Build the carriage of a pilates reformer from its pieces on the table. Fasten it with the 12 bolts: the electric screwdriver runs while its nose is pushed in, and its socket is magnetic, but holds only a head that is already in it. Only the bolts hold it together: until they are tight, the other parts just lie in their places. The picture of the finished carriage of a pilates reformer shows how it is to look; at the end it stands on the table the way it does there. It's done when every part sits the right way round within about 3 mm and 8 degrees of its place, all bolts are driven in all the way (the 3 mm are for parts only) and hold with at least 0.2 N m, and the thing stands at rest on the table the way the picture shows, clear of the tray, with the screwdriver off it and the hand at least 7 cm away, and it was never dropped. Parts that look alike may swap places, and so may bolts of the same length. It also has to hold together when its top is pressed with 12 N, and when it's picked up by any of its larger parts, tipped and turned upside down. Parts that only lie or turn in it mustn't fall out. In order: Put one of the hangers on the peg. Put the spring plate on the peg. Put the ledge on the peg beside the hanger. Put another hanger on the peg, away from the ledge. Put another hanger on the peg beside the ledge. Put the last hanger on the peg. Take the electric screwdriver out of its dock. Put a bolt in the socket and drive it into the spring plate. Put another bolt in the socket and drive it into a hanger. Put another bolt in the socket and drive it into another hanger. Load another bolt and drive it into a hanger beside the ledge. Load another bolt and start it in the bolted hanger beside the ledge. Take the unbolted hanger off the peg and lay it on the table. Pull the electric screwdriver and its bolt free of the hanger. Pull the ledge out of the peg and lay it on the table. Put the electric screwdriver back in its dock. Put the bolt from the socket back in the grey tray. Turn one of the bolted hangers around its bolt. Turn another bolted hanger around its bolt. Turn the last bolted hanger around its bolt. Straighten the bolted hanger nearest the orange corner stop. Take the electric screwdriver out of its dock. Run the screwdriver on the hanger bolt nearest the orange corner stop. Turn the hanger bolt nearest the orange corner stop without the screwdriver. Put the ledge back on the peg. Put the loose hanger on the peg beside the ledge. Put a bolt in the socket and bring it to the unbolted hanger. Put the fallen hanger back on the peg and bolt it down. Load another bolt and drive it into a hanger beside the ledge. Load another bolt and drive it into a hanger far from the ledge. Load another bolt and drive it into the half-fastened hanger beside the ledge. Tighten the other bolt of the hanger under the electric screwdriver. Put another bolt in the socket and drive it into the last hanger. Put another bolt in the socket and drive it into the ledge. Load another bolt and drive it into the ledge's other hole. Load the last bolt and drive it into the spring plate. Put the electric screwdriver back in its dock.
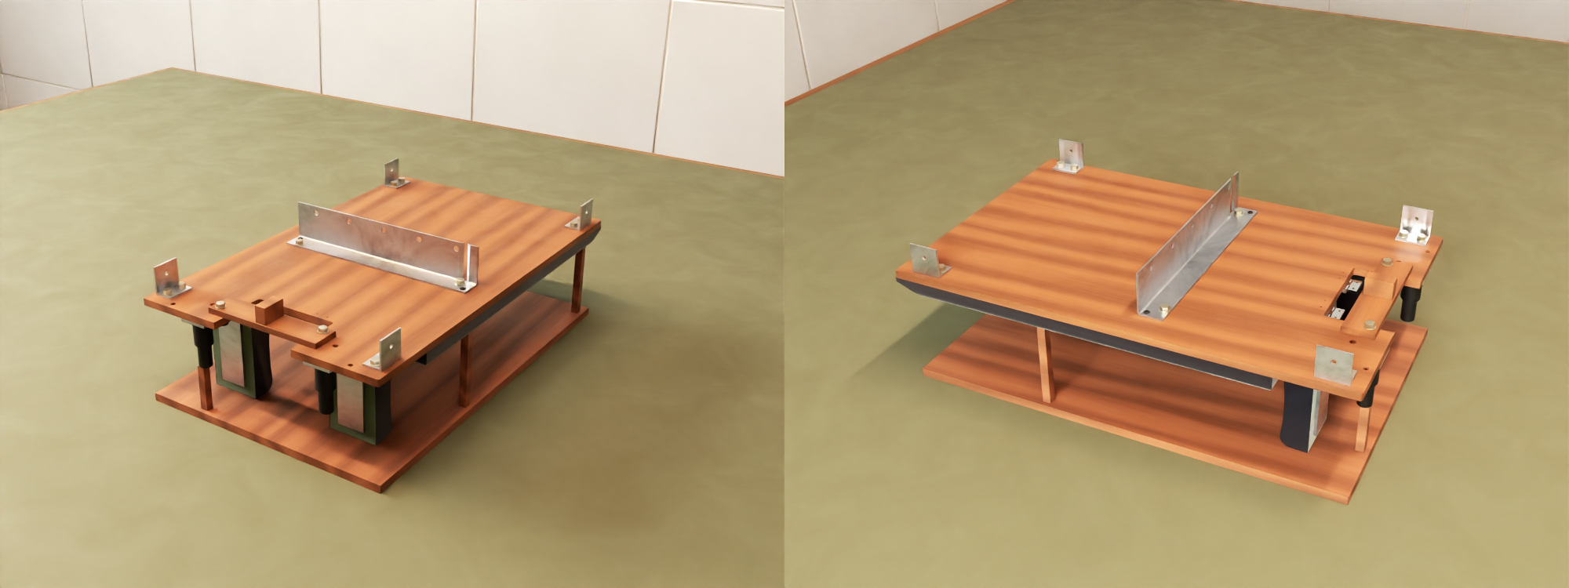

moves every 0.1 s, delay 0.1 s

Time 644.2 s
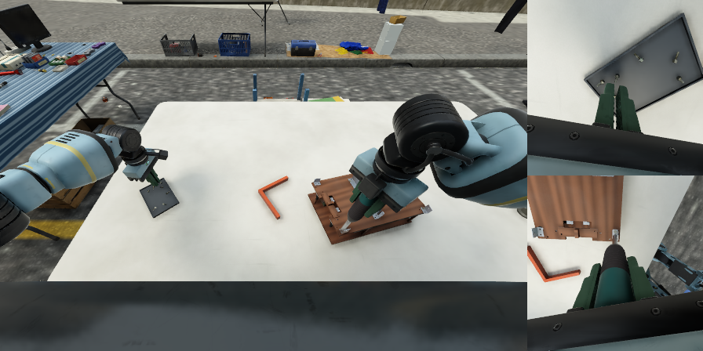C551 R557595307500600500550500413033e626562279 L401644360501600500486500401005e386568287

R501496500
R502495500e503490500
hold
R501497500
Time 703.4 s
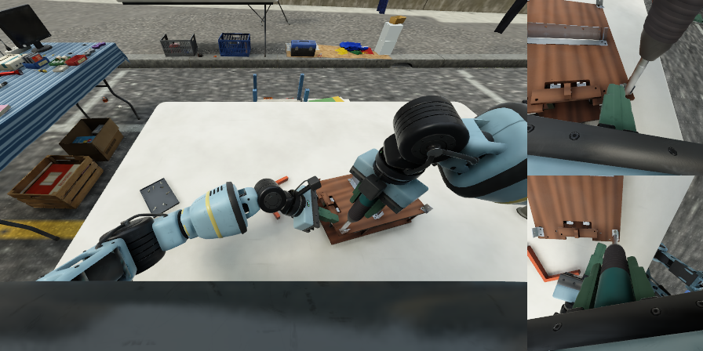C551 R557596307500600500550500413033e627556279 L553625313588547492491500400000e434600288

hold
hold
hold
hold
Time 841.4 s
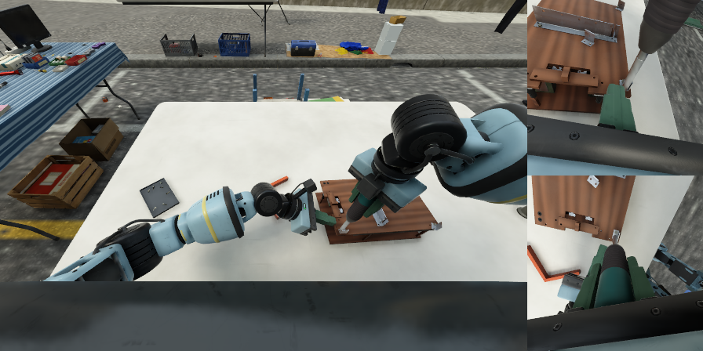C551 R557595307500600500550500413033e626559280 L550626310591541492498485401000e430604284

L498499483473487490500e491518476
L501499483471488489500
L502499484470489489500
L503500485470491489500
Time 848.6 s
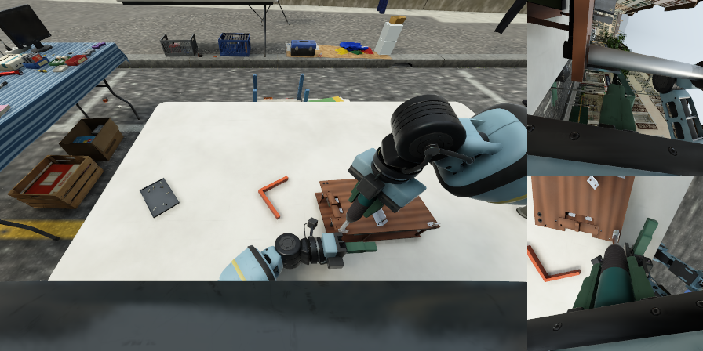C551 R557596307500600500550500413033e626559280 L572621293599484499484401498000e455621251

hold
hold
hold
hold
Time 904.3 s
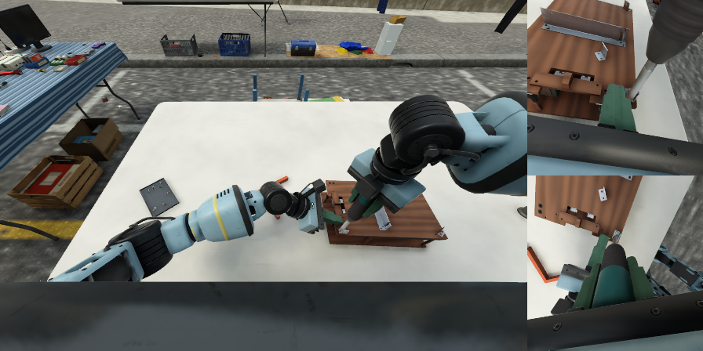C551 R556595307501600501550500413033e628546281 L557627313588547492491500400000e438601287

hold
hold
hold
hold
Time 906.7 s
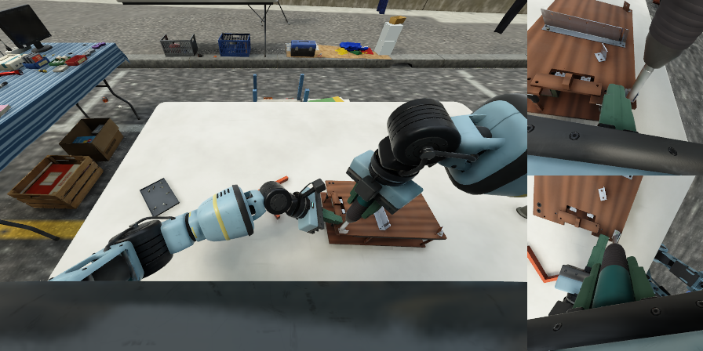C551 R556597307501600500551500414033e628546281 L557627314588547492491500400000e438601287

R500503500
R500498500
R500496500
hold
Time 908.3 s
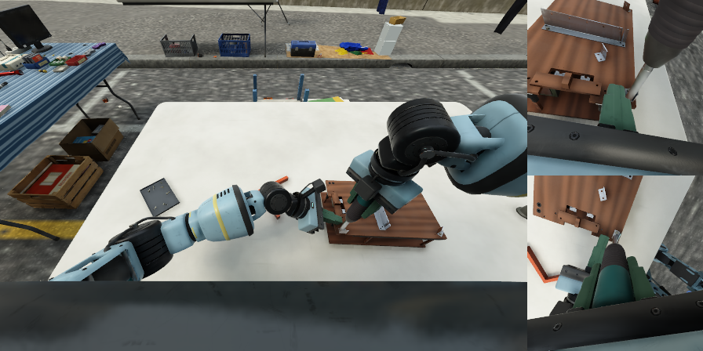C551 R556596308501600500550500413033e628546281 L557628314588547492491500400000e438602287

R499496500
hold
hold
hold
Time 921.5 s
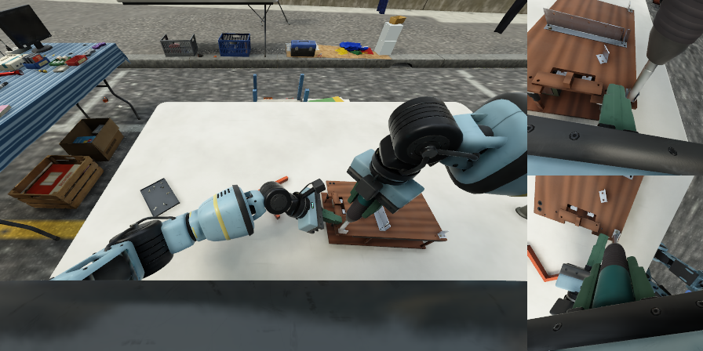C551 R556596307500600500550500413033e628546280 L557628314588547492491500400000e438602287

hold
hold
hold
hold
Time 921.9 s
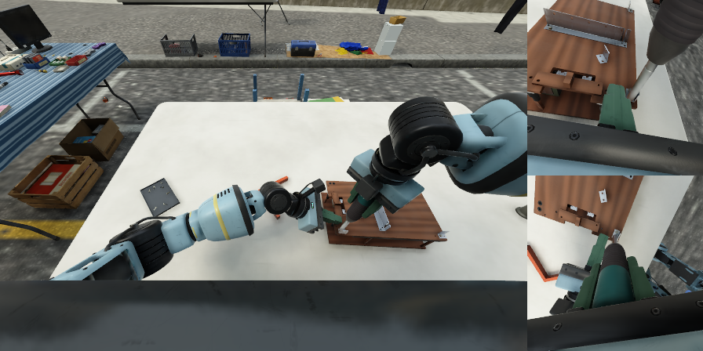C551 R556596307500600500550500413033e628546281 L557628314588547492491500400000e438602287

hold
hold
hold
hold
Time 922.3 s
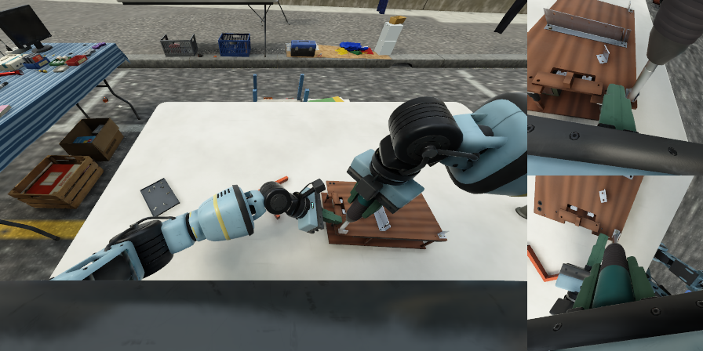C551 R556596307500600500550500413033e628546280 L557628314588547492491500400000e438602287

hold
hold
hold
hold
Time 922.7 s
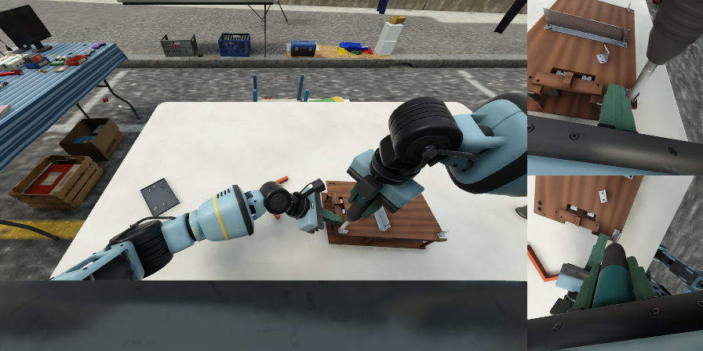C551 R556596308500600500550500413033e628546280 L557628314588547492491500400000e438602287

hold
hold
hold
hold
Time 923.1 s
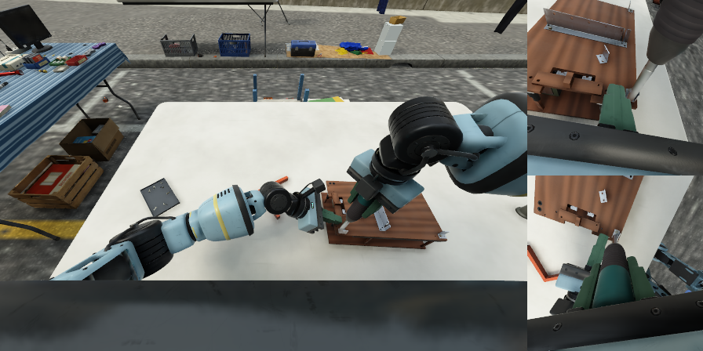C551 R556596308500600500550500413033e628546280 L557628314588547492491500400000e438602287

hold
hold
hold
hold
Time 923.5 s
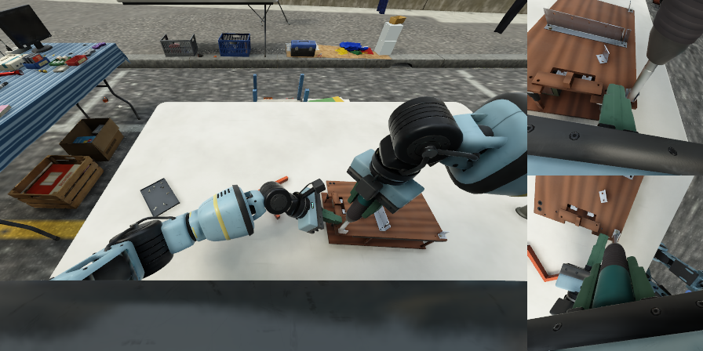C551 R556596307500600500550500413033e628546280 L557628314588547492491500400000e438602287

hold
hold
hold
hold
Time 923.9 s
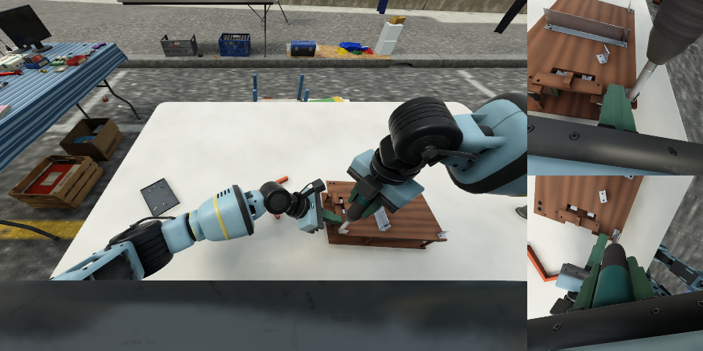C551 R556596307500600500550500413033e628546280 L557628314588547492491500400000e438602287

hold
hold
hold
hold
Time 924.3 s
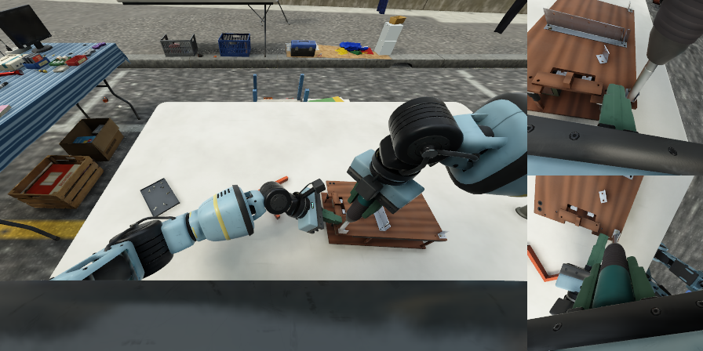C551 R556596307500600500550500413033e628546280 L557628314588547492491500400000e438602287

hold
hold
hold
hold
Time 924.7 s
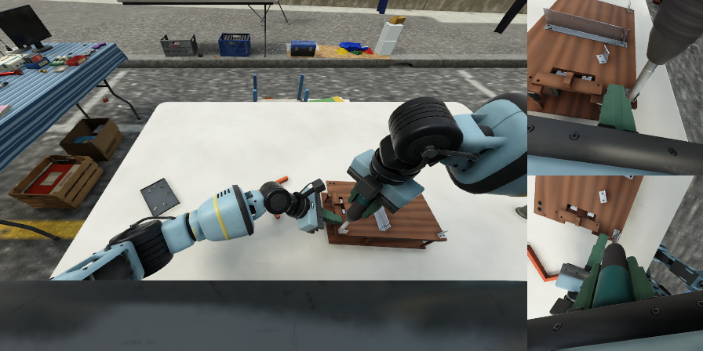C551 R556596308500600500550500413033e628546280 L557628314588547492491500400000e438602287

hold
hold
hold
hold
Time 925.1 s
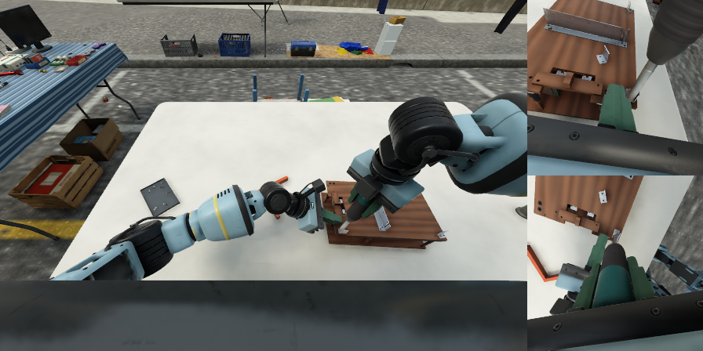C551 R556596307500600500550500413033e628546281 L557628314588547492491500400000e438602287

hold
hold
hold
hold
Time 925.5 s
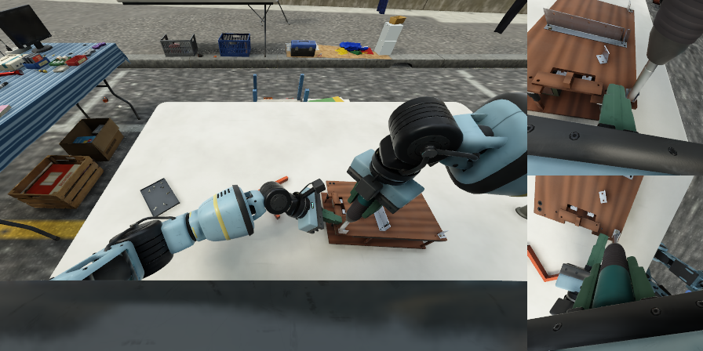C551 R556596307500600500550500413033e628546281 L557628314588547492491500400000e438602287

hold
hold
hold
hold
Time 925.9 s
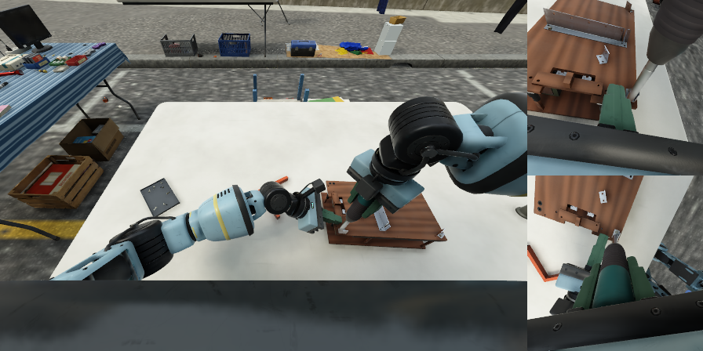C551 R556596307500600500550500413033e628546280 L557628314588547492491500400000e438602287

hold
hold
hold
hold
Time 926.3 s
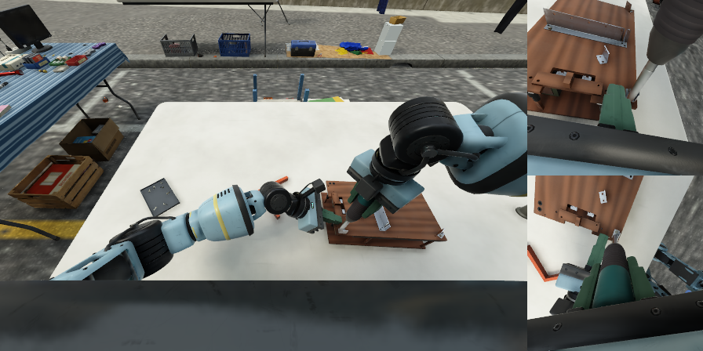C551 R556596307500600500550500413033e628546280 L557628314588547492491500400000e438602287

hold
hold
hold
hold
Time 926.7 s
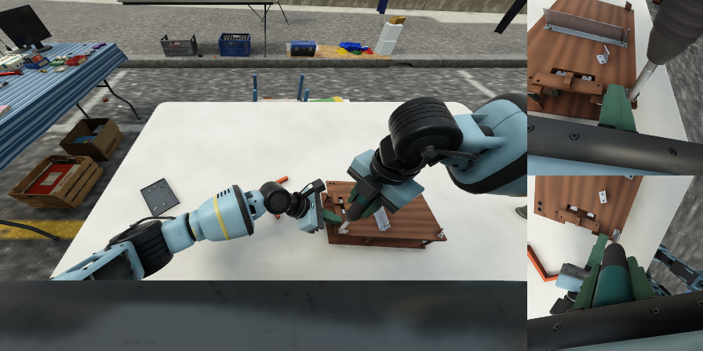C551 R556596307500600500550500413033e628546280 L557628314588547492491500400000e438602287

hold
hold
hold
hold
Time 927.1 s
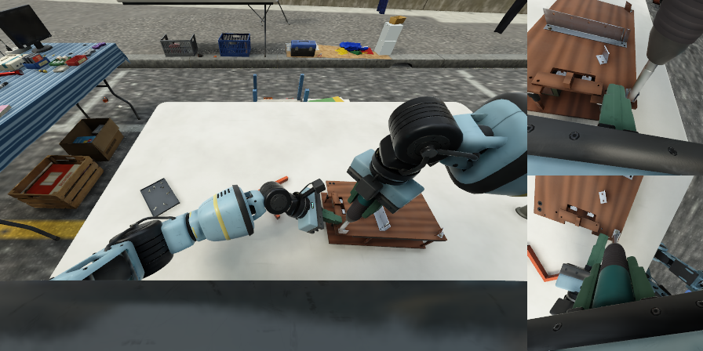C551 R556596307500600500550500413033e628546280 L557628314588547492491500400000e438602287

hold
hold
hold
hold
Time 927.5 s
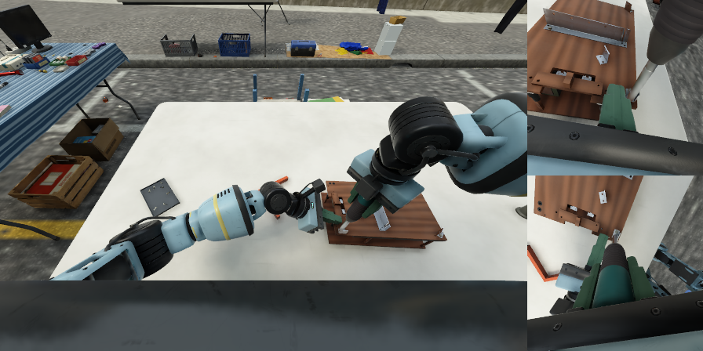C551 R556596307500600500550500413033e628546281 L557628314588547492491500400000e438602287

hold
hold
hold
hold
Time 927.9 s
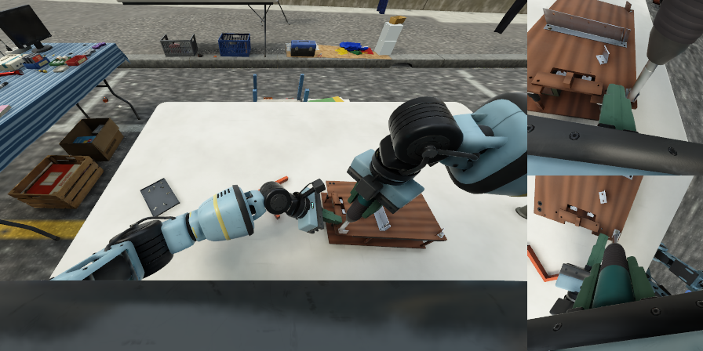C551 R556596307500600500550500413033e628546280 L557628314588547492491500400000e438602287

hold
hold
hold
hold
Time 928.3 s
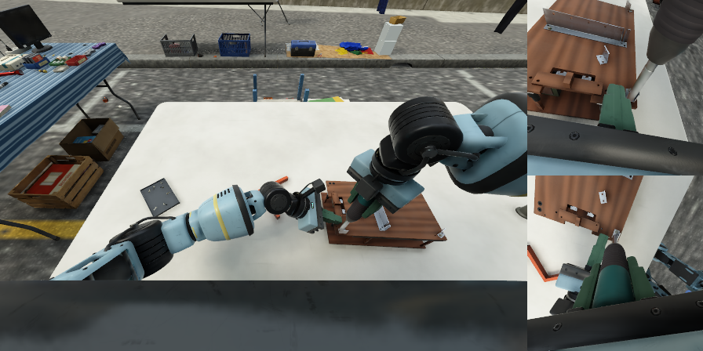C551 R556596307500600500550500413033e628546280 L557628314588547492491500400000e438602287

hold
hold
hold
hold
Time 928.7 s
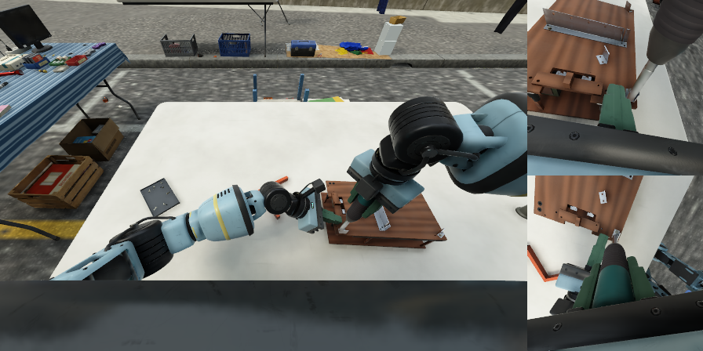C551 R556596307500600500550500413033e628546280 L557628314588547492491500400000e438602287

hold
hold
hold
hold
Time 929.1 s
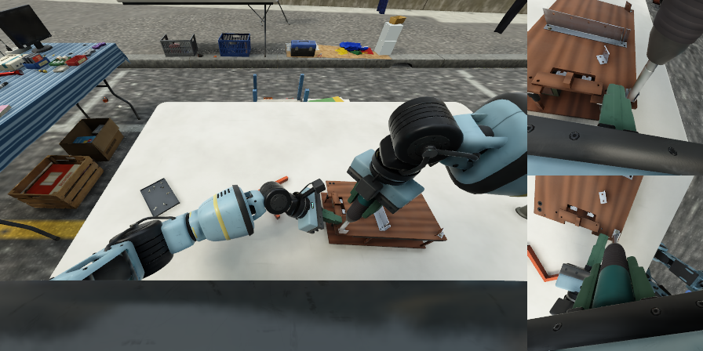C551 R556596307500600500550500413033e628546280 L557628314588547492491500400000e438602287

hold
hold
hold
hold
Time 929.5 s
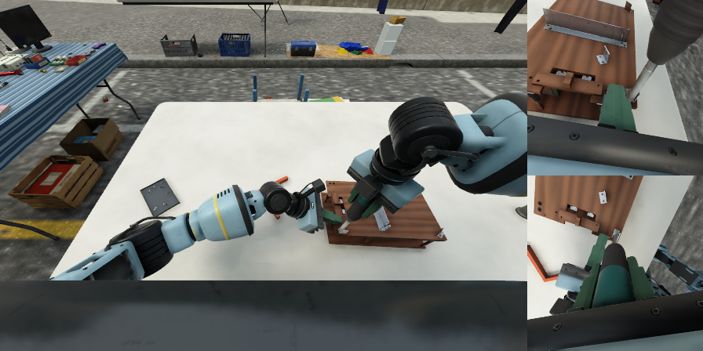C551 R556596307500600500550500413033e628546280 L557628314588547492491500400000e438602287

hold
hold
hold
hold
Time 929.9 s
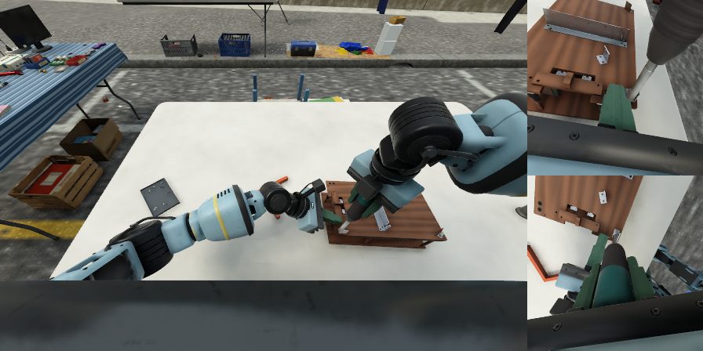C551 R556596307500600500550500413033e628546280 L557628314588547492491500400000e438602287

hold
hold
hold
hold
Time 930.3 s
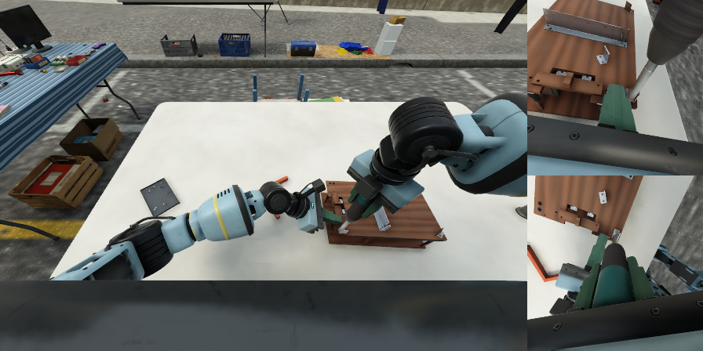C551 R556596307500600500550500413033e628546280 L557628314588547492491500400000e438602287

hold
hold
hold
hold
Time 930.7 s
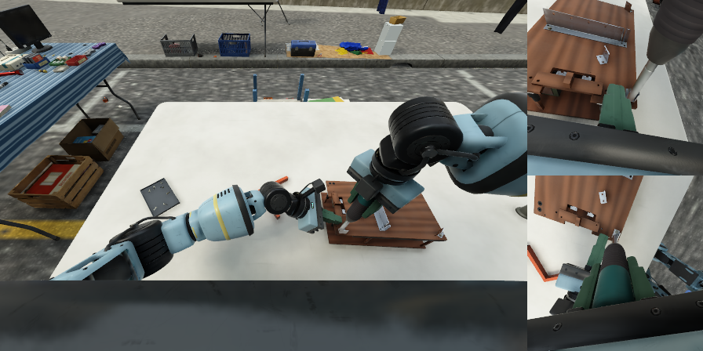C551 R556596307500600500550500413033e628546280 L557628314588547492491500400000e438602287

hold
hold
hold
hold
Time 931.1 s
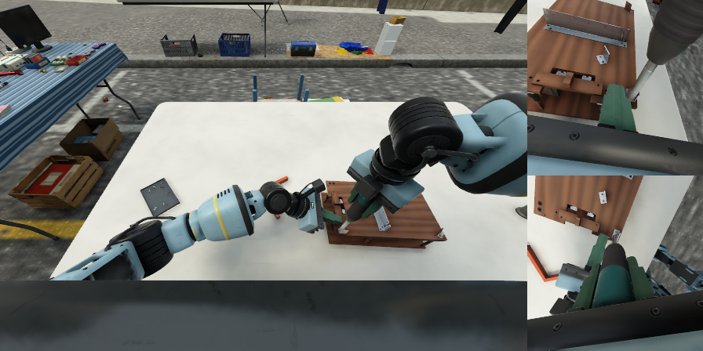C551 R556596307500600500550500413033e628546281 L557628314588547492491500400000e438602287

hold
hold
hold
hold
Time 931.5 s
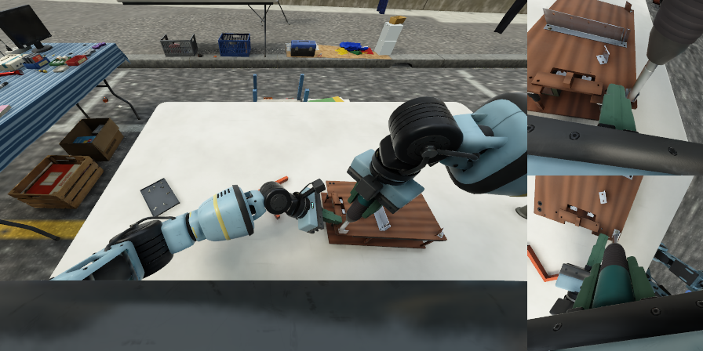C551 R556596308500600500550500413033e628546280 L557628314588547492491500400000e438602287

hold
hold
hold
hold
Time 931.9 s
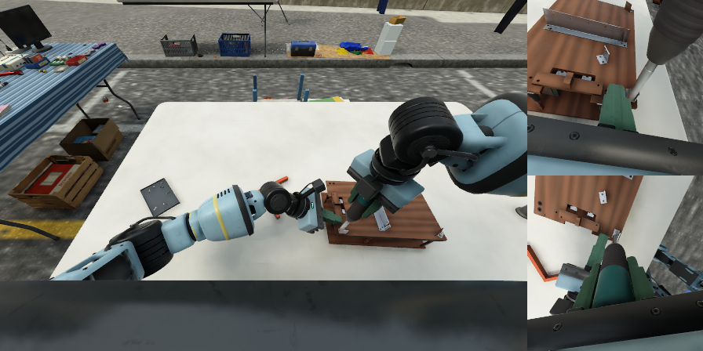C551 R556596307500600500550500413033e628546280 L557628314588547492491500400000e438602287

hold
hold
hold
hold
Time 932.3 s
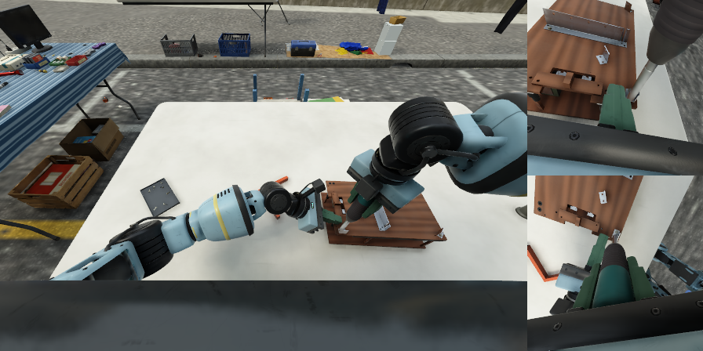C551 R556596307500600500550500413033e628546280 L557628314588547492491500400000e438602287

hold
hold
hold
hold
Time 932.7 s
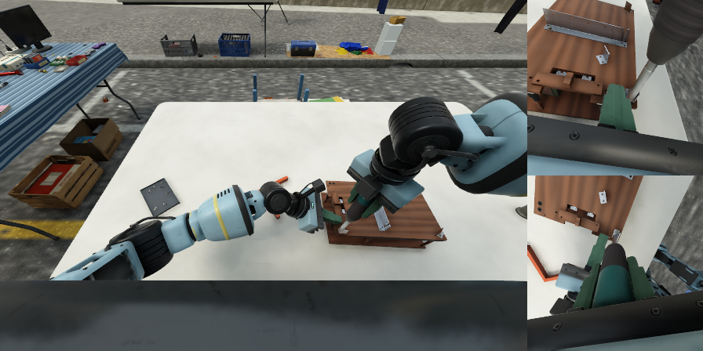C551 R556596308500600500550500413033e628546280 L557628314588547492491500400000e438602287

hold
hold
hold
hold
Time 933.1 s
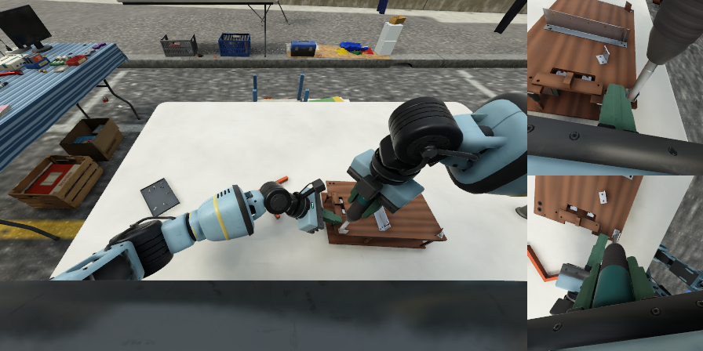C551 R556596307500600500550500413033e628546280 L557628314588547492491500400000e438602287

hold
hold
hold
hold
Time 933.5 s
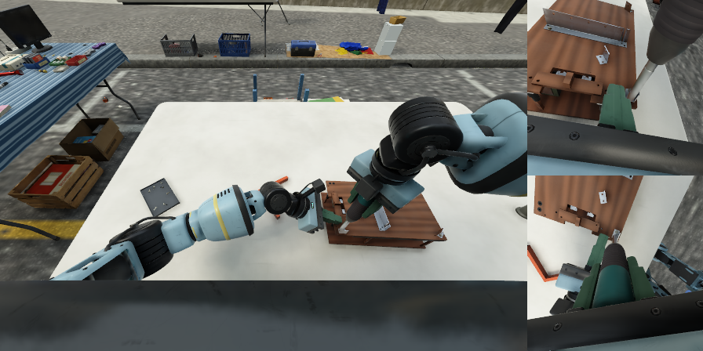C551 R556596307500600500550500413033e628546280 L557628314588547492491500400000e438602287

hold
hold
hold
hold
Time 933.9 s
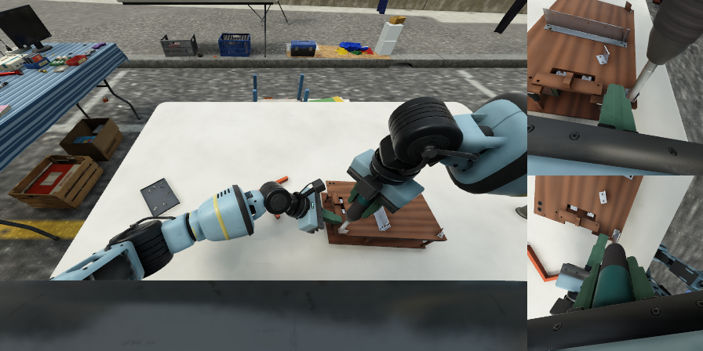C551 R556596307500600500550500413033e628546280 L557628314588547492491500400000e438602287

hold
hold
hold
hold
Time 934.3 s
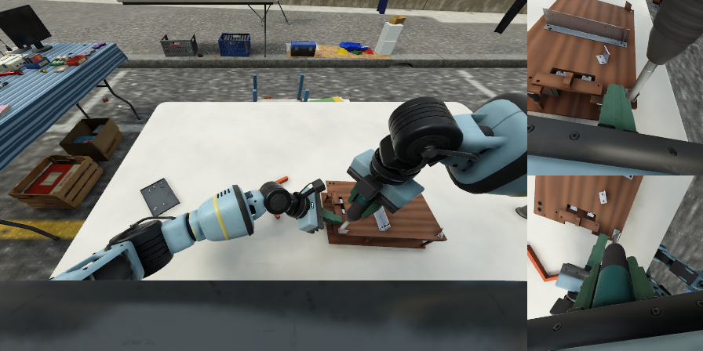C551 R556596307500600500550500413033e628546280 L557628314588547492491500400000e438602287

hold
hold
hold
hold
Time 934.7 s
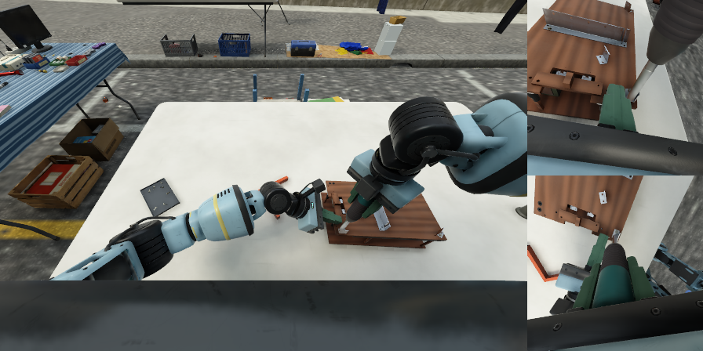C551 R556596308500600500550500413033e628546280 L557628314588547492491500400000e438602287

hold
hold
hold
hold
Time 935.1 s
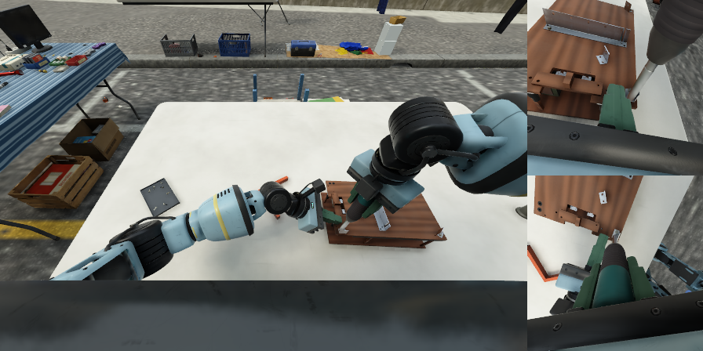C551 R556596307500600500550500413033e628546280 L557628314588547492491500400000e438602287

hold
hold
hold
hold
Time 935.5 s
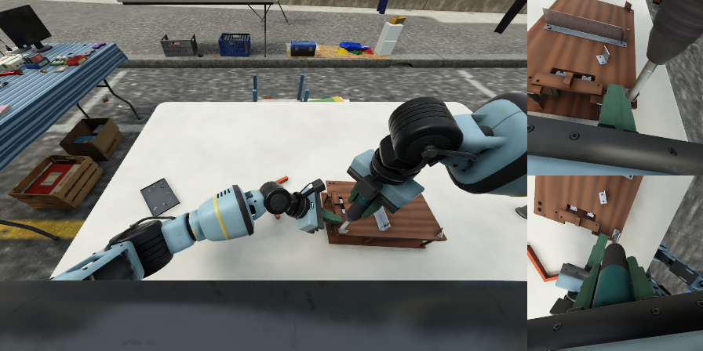C551 R556596308500600500550500413033e628546280 L557628314588547492491500400000e438602287

hold
hold
hold
hold
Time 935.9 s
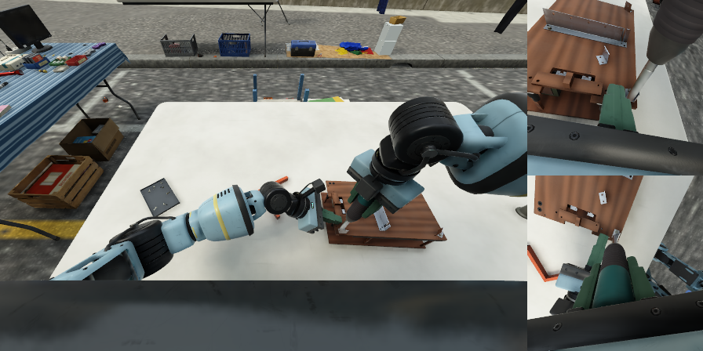C551 R556596308500600500550500413033e628546280 L557628314588547492491500400000e438602287

hold
hold
hold
hold
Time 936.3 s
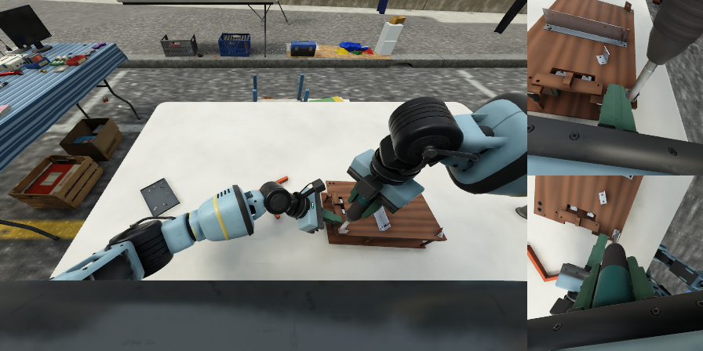C551 R556596307500600500550500413033e628546280 L557628314588547492491500400000e438602287

hold
hold
hold
hold
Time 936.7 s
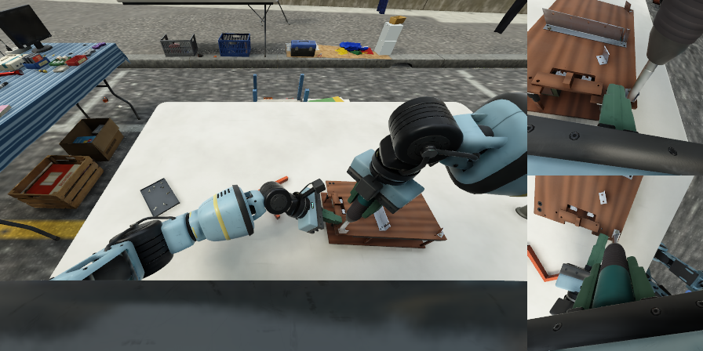C551 R556596308500600500550500413033e628546280 L557628314588547492491500400000e438602287

hold
L499500500
L497498500
L495497500500501500500
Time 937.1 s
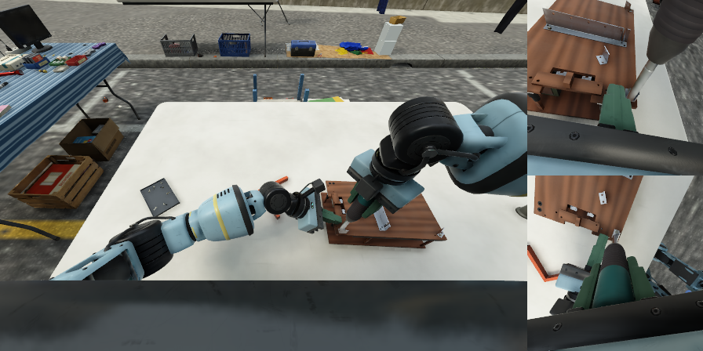C551 R556596307500600500550500413033e628546280 L556628314588547492491500400000e437602287

L492495499500502500500
L490493498499506498526
L491492496498515494500
L494491494497522491500
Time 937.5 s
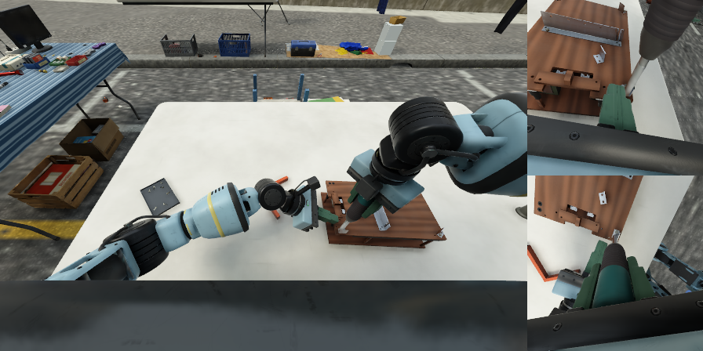C551 R556596308500600500550500413033e628546280 L552625313588541477476499403020e436601288

L498490493497522491500
L500491494498518492500
L501493496499512494500
L501496497499507496500
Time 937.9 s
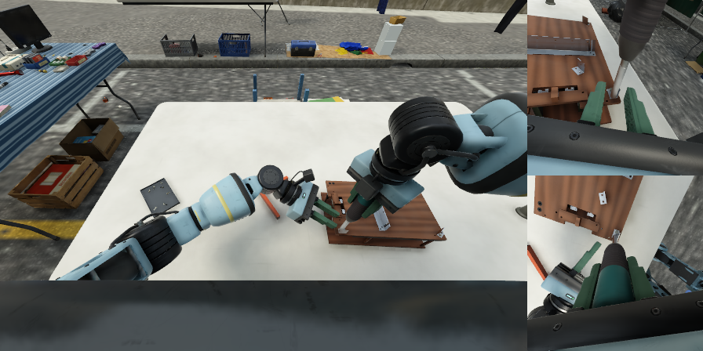C551 R556596307500600500550500413033e628546280 L552621311584531456454500411026e444600288

L500498499
hold
hold
hold
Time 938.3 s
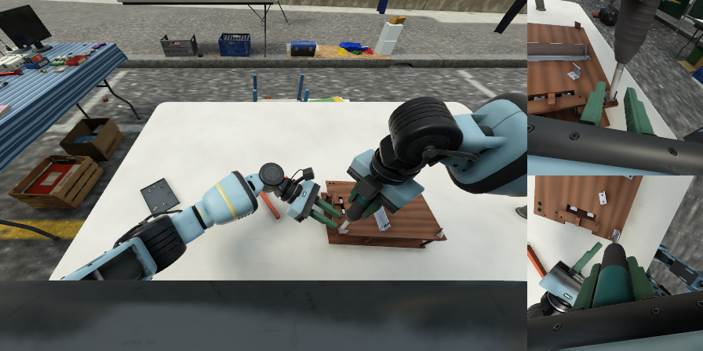C551 R556596308500600500550500413033e628546280 L552621310584530455453500412026e445600289

hold
hold
L501501499
L503501498
